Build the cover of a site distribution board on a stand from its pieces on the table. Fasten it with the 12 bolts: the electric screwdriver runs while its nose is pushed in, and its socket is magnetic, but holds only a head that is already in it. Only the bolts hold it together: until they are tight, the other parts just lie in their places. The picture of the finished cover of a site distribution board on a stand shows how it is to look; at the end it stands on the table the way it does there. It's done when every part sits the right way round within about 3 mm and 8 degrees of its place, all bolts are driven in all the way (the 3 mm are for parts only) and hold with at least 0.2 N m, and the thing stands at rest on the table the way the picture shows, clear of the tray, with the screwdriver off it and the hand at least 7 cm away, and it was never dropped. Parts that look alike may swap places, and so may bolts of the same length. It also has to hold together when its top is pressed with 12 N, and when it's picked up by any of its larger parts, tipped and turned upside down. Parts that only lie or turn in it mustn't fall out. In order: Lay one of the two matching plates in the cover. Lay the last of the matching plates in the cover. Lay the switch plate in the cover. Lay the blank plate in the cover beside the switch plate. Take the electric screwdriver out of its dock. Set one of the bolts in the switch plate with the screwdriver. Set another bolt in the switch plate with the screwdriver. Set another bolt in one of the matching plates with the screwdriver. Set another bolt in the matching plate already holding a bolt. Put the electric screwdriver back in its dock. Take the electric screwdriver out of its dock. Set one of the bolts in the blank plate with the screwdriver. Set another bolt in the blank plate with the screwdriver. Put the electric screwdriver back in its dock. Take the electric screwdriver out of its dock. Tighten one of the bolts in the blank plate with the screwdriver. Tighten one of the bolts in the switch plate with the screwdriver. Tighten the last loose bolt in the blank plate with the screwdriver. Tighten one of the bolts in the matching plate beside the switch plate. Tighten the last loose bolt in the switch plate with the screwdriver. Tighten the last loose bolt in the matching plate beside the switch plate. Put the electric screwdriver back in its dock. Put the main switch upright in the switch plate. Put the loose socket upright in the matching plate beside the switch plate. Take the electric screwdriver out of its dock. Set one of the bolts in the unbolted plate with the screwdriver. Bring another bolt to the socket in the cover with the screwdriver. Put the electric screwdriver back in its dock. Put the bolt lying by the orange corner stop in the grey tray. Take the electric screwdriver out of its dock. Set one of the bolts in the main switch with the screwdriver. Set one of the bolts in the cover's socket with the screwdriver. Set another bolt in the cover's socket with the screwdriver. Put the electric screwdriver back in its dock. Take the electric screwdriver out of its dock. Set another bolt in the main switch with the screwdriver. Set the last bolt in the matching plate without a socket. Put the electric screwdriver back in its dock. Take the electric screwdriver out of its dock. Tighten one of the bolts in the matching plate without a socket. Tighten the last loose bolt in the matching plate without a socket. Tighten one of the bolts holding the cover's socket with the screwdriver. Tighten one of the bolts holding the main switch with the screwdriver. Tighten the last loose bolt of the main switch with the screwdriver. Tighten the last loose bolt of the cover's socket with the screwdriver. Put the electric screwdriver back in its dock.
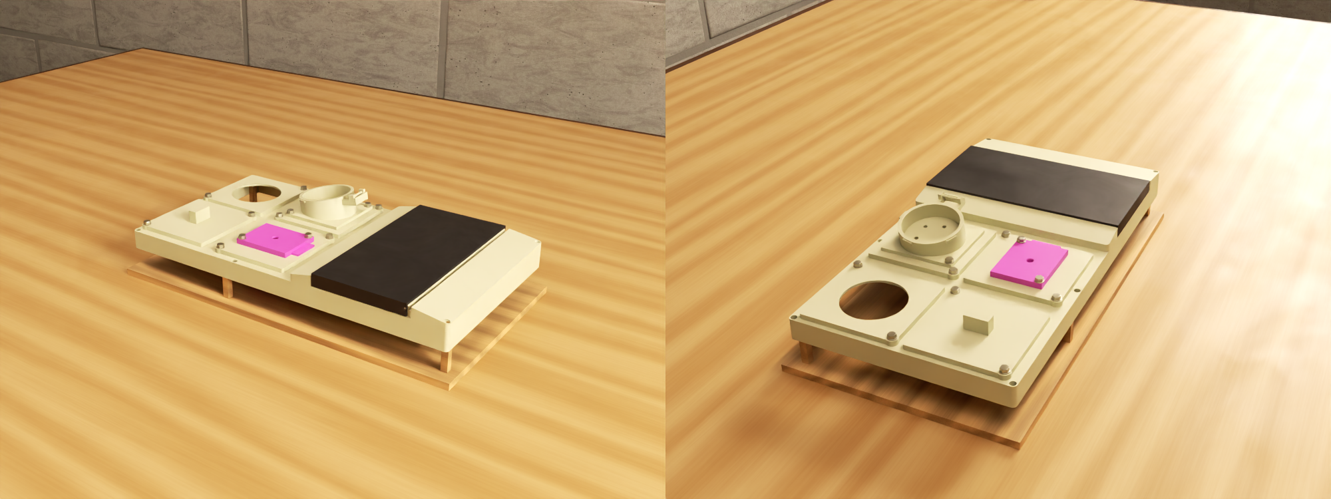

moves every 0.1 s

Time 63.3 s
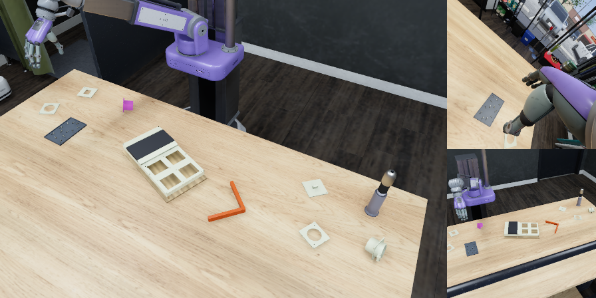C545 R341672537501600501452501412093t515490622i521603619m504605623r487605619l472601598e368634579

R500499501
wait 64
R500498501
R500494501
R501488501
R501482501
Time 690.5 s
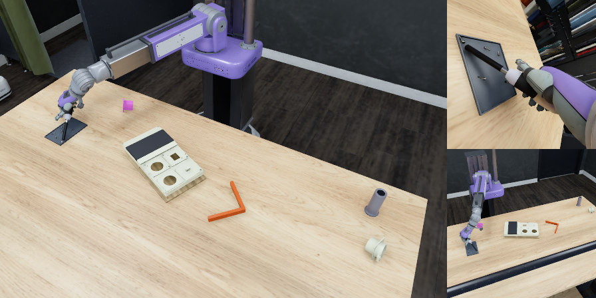C545 R339747549503597526400504500000t565596579i521544585m505535581r489533577l472541574e384696557

hold
hold
R500498501
hold
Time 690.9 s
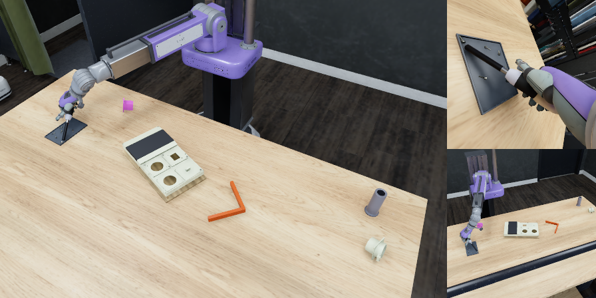C545 R340748549504597525400504501000t565596579i521544585m505535581r489533577l472541574e384696558

hold
hold
hold
hold
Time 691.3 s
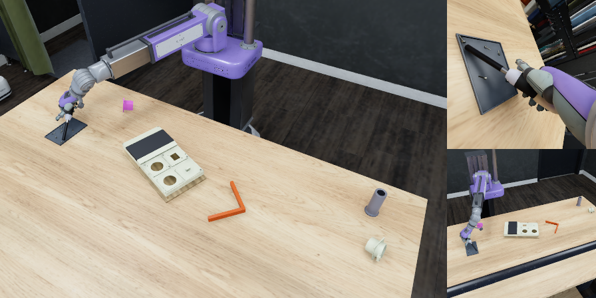C545 R340748549504597525400504501000t565596579i521544585m505535581r489533577l472541574e384696558

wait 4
R499499500
R499500499
R499501498
R500501497
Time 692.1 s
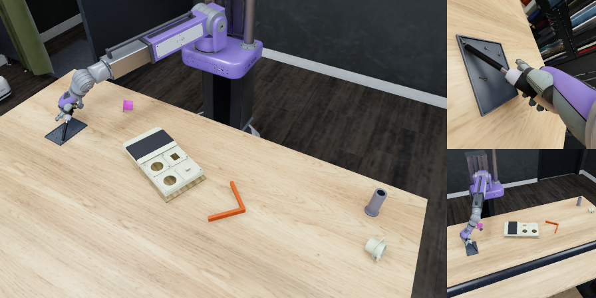C545 R339748548504597524400504500000t565596579i521544585m505535581r489533577l472541574e384696557

hold
R501500498
R500500498
R502501498500501500500
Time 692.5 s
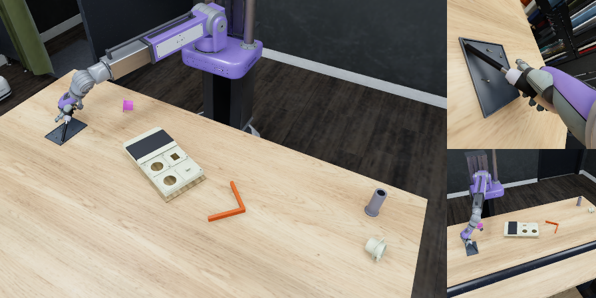C545 R339749547504597524400503500000t565596579i521544585m505535581r489533577l472541574e384697556

R506504499498505500500
R510507499496508501500
R511510498495509501500
R510511498495508501500
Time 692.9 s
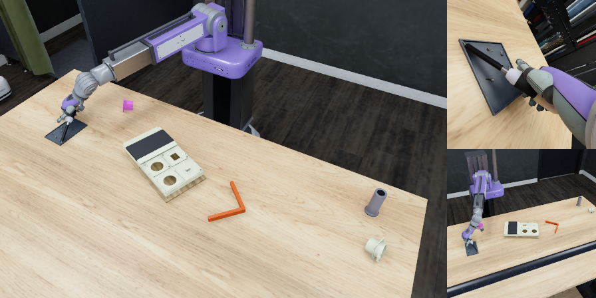C545 R342751546504599516401502510000t565596579i521544585m505535581r489533577l472541574e387699557

R509511498495507501500
R506510498496504501500
R503508498498502500500
R500507498499501500500
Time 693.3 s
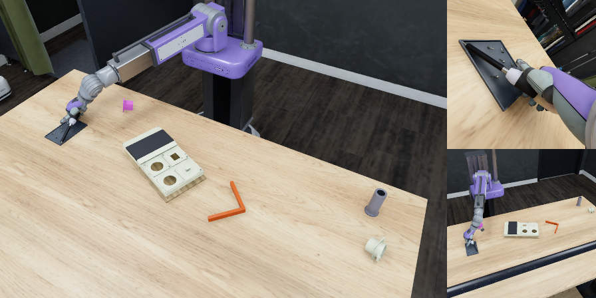C545 R345755546503600507402502518000t565597578i521544585m505535581r489533577l472541575e390702559

R499506498500500500500
R499505499501499500500
R499504499501499500500
R499503498
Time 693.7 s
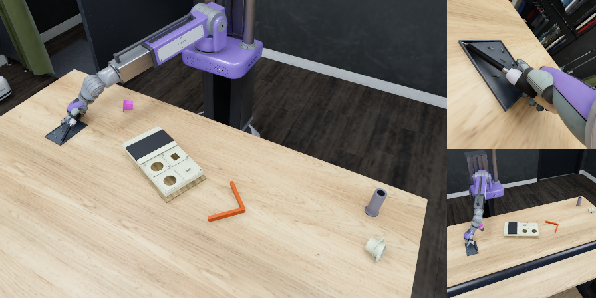C545 R345757545501600502402501518000t565597578i521544585m505535581r489533577l472541575e390704561

hold
hold
R499500499
hold
hold
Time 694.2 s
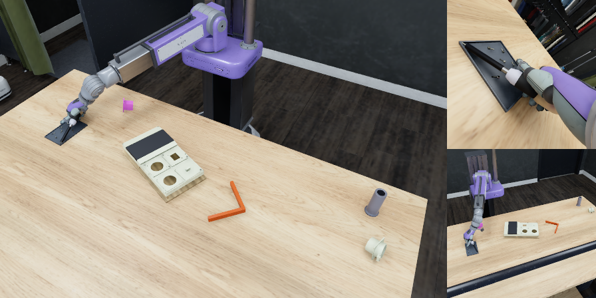C545 R345757545501600502402501518000t565597578i521544585m505535581r489533577l472541575e390704560

R500501499
hold
R500497500504500498500
R499493502505500498500
R499490503507499498500
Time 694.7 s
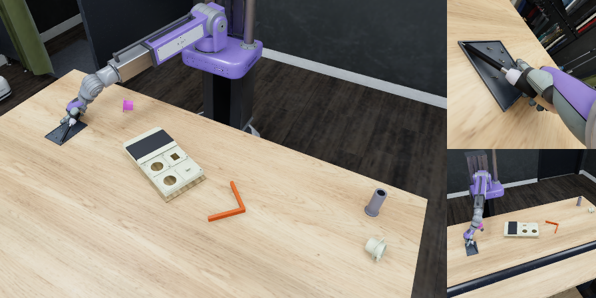C545 R345755546503600505402502518000t565596578i521544585m505535581r489533577l472541575e390702560

R499489503507499499500
R497489504506499499500
R496488505506498498500
R495483506508496498500
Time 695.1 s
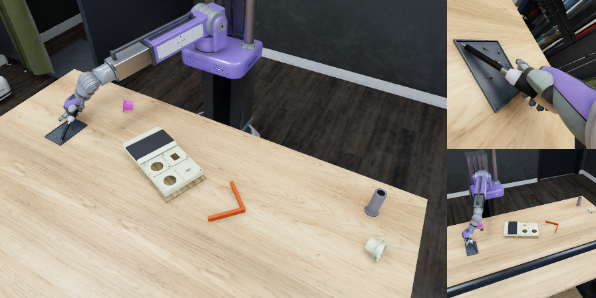C545 R343751548505599515401503515000t565596579i521544585m505535581r489533577l472541574e388699558

R495478507510494498500
R497479506509495498500
R498484504506497499500
R499490502
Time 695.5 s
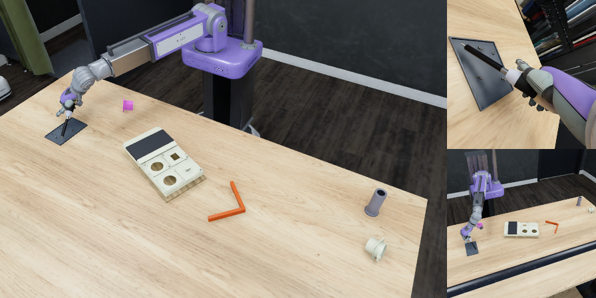C545 R342743550506596526400503509000t565596579i521544585m505535581r489533577l472541574e386693556

hold
hold
hold
hold
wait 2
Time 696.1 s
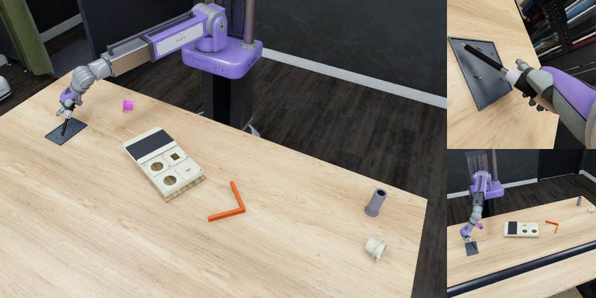C545 R342743550506596526400503509000t565596579i521544585m505535581r489533577l472541574e386692556

hold
hold
hold
hold
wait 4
